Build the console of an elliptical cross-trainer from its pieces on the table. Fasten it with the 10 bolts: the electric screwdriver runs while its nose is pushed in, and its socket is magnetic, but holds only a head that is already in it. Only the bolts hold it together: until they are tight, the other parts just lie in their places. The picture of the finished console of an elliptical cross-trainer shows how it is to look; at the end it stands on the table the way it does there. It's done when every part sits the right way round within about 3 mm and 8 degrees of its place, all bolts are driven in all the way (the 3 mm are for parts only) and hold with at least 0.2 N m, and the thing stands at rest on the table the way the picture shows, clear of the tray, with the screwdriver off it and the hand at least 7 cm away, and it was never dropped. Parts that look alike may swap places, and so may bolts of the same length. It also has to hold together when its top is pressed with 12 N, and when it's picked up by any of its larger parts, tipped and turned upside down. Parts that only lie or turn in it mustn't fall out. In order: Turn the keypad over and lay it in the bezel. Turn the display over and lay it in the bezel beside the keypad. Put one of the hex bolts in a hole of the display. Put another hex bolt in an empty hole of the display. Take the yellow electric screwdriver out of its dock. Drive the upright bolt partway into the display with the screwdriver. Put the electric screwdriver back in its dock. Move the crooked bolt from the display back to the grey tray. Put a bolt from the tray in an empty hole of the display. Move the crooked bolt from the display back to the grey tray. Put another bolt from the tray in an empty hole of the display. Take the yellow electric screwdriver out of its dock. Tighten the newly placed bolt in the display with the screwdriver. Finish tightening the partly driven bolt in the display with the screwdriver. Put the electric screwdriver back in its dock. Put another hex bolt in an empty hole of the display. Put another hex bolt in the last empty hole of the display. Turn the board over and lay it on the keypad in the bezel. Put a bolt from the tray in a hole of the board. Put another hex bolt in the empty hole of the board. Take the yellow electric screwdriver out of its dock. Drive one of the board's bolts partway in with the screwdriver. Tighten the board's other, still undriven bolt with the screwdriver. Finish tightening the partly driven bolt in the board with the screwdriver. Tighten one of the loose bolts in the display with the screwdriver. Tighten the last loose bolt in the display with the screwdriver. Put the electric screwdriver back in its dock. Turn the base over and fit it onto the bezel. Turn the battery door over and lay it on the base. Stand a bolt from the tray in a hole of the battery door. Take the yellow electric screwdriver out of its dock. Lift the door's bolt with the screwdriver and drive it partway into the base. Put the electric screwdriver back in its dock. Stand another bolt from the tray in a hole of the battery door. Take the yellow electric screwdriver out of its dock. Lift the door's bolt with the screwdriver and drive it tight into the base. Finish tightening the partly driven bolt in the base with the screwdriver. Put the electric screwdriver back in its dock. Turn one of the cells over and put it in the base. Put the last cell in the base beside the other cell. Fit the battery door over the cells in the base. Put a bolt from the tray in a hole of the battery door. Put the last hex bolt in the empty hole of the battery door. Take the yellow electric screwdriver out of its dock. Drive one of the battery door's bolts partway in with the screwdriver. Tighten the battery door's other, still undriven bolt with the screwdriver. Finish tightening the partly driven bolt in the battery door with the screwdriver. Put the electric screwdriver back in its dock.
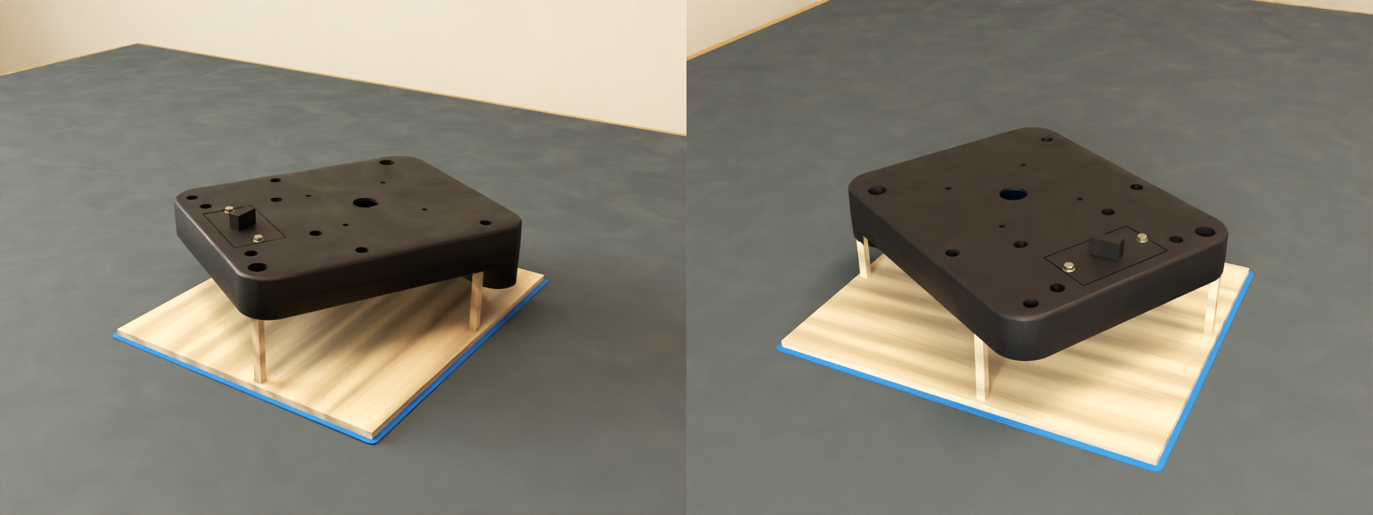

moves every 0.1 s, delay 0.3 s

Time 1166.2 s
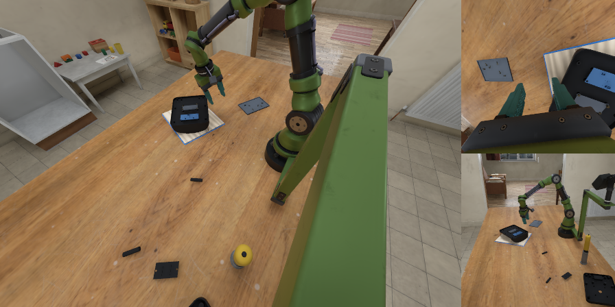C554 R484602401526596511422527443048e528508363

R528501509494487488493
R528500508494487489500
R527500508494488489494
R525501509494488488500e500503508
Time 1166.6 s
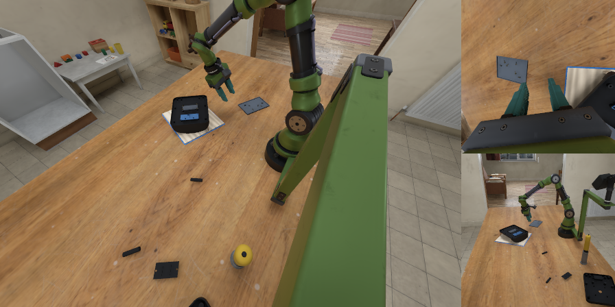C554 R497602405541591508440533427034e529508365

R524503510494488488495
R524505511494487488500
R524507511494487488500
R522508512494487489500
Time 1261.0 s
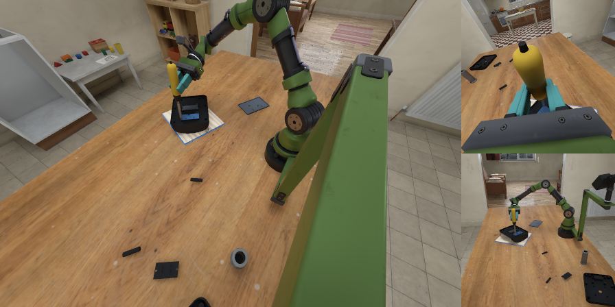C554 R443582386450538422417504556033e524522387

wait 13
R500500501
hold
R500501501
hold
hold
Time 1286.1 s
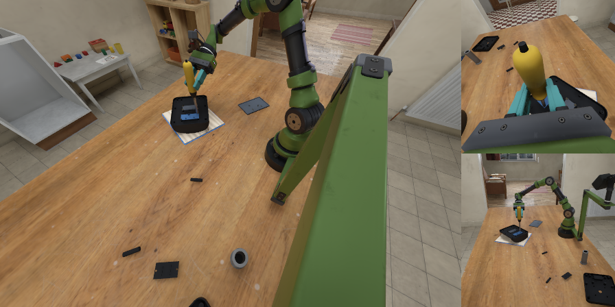C554 R458581390457553427414500551033e530515381

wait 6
R501501501
R501502501
R501502501
R501502500
R501502500
R501501500
R501502500
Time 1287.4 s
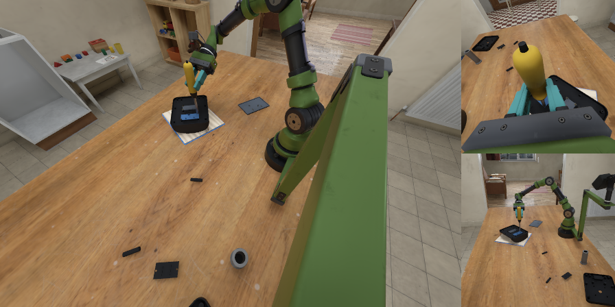C554 R459582390457553427414500551033e530515382

R500503500
R500504500
R501505500
hold
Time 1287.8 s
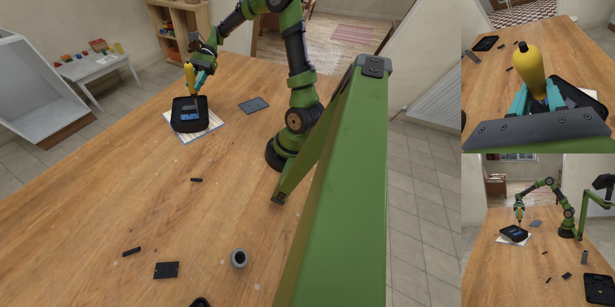C554 R459583390456553427414500551033e531515382

R501504500
R501503500
R500500500
hold
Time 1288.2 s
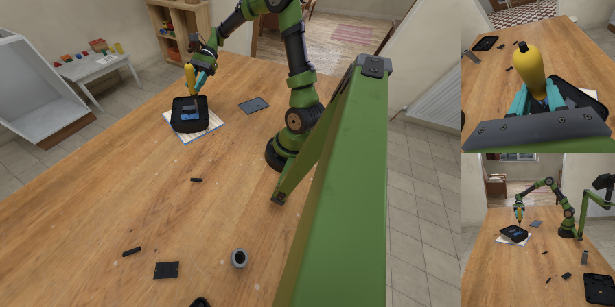C554 R459584391456552427414499551033e530516382

R500501500501500499500
hold
R501501500
hold
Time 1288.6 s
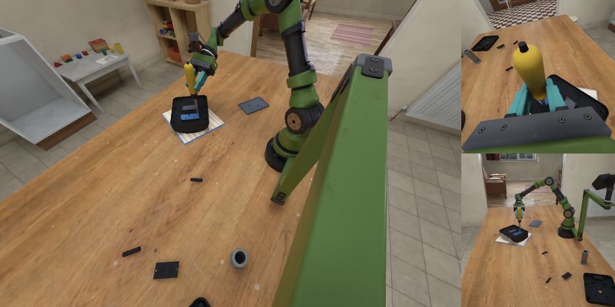C554 R459583391456553427414500551033e530516382

hold
hold
hold
hold
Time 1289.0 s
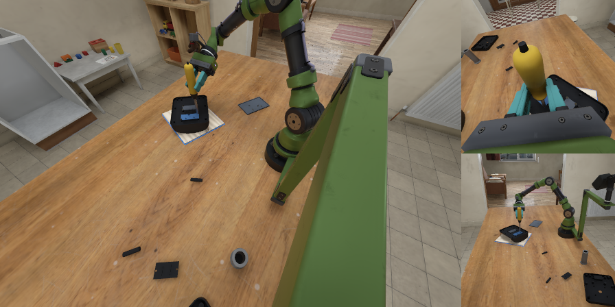C554 R459583390456553427414499552033e530515382

hold
hold
hold
hold
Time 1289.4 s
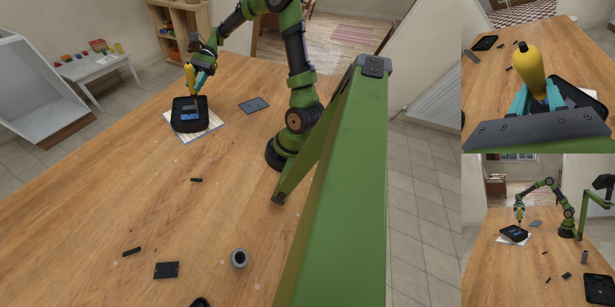C554 R459583390456553427414499552033e530515382

hold
hold
hold
hold
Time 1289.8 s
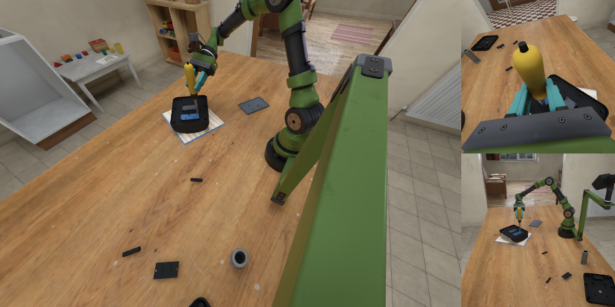C554 R459583390456553427414499552033e530515382

hold
hold
hold
hold
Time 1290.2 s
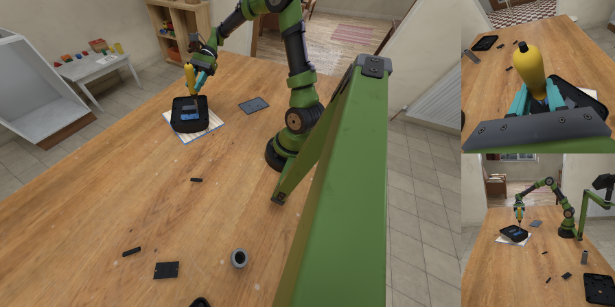C554 R459583390456553427414499552033e530515382

R500503500
R501504501
R501505501
R501505501
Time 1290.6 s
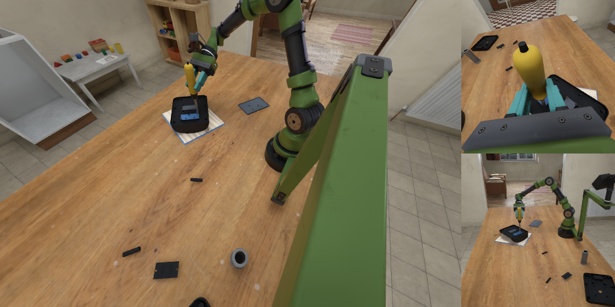C554 R459583390456553427414499552033e530515382

R501505501
hold
hold
hold
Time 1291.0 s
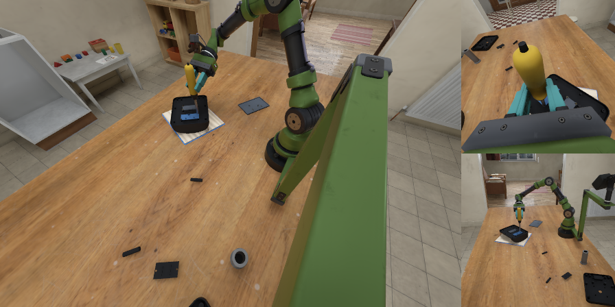C554 R459584391456552427414499552033e530516383

R501504500
hold
hold
hold
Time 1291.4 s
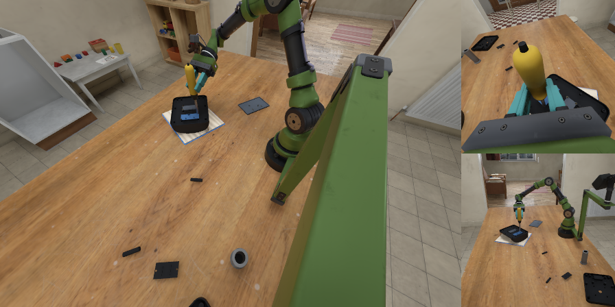C554 R459584391456552427414499551033e530516383

hold
R501504500
hold
hold
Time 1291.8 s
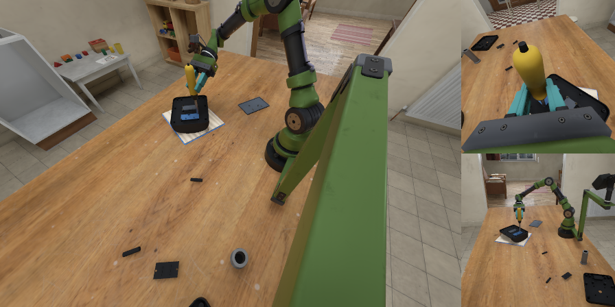C554 R459585391456552427414499552033e530516383

hold
hold
hold
hold
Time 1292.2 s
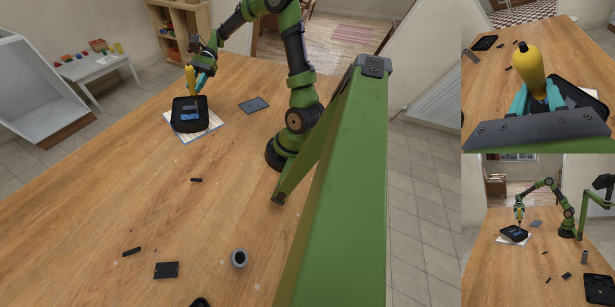C554 R459585391456552427414499552033e530516383

hold
R500504501
hold
hold
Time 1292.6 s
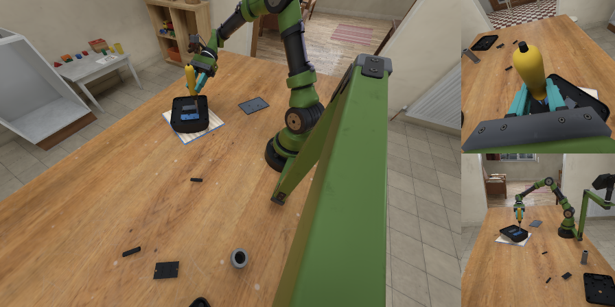C554 R459585391456552427414499552033e530516383

hold
R500504501
hold
hold
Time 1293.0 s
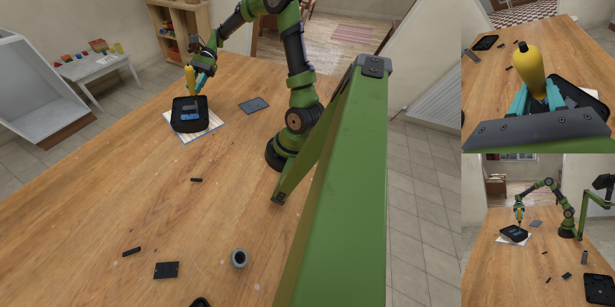C554 R459585391456552427414500551033e530516383

R501504500
hold
hold
hold
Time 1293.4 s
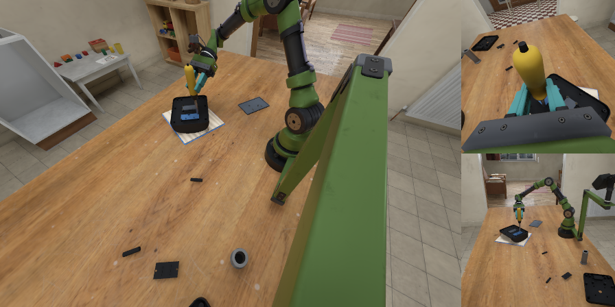C554 R459585391456552427414500551033e530516383

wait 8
R500495500501498499500
R500484500500495500500
R501484500500496500500
R500488500
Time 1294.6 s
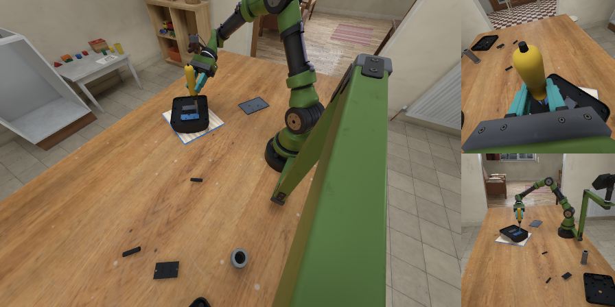C554 R459585391456552427414500552033e530516383

hold
hold
hold
hold
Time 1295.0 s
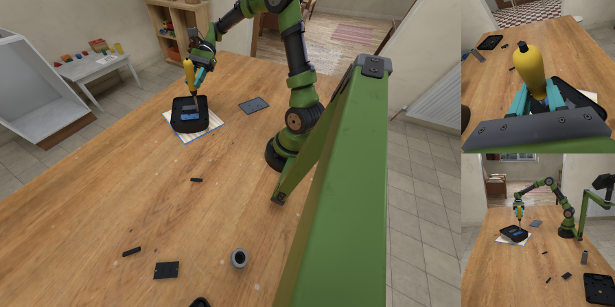C554 R459580391460553425412500547033e530516382

hold
hold
hold
hold
R500499500
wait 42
R499500504
R497500510
R495500519
R494500527
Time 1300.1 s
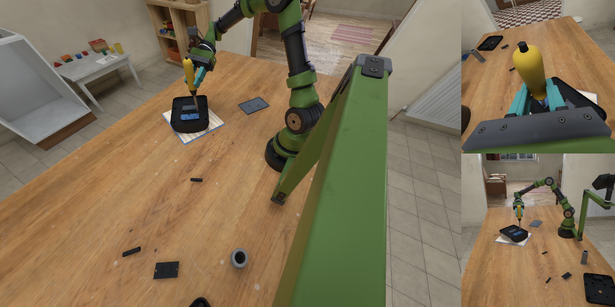C554 R459579391460553425412500547033e530516382

R494499526500500500500
R494499519501500500500
R495501512
R498502507
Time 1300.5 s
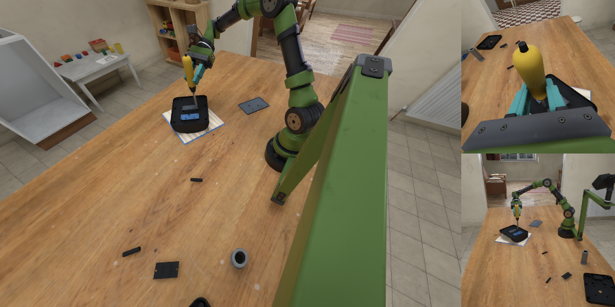C554 R457579398460553425412500547033e528520387

R499503504
R500503502
R500502501
hold
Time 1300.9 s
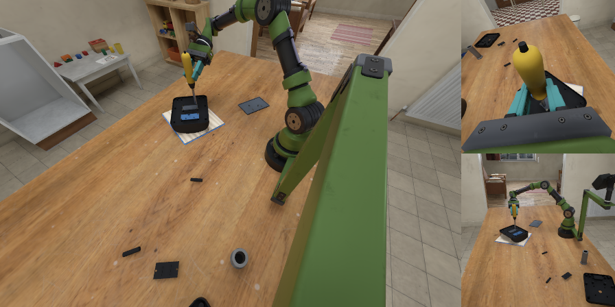C554 R455580404460553425412500547033e526525391

hold
hold
hold
hold
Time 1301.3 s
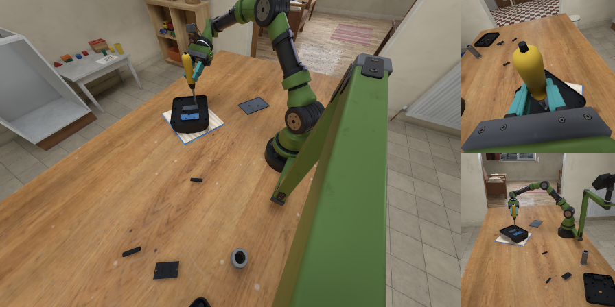C554 R455581405460554426412500547033e526525392

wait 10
R500500501
R500500504
R500501506
R500502506
R500503504
R500502502
R501502501
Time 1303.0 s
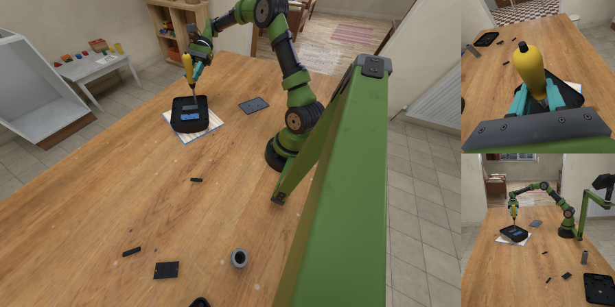C554 R455582407460554426412500547033e526526393

R501502500
R502502500
R502503501
hold
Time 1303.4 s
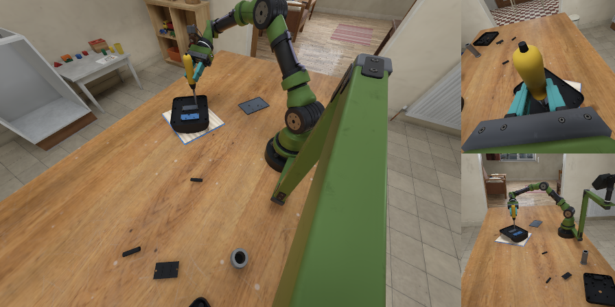C554 R455583408460553425412500547033e525527394

R501504500
R501504500
hold
R500503500
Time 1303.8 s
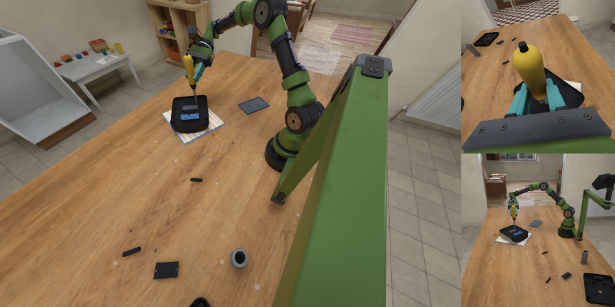C554 R456583408460553425412500547033e526528394

R500501500
R500499499
hold
hold
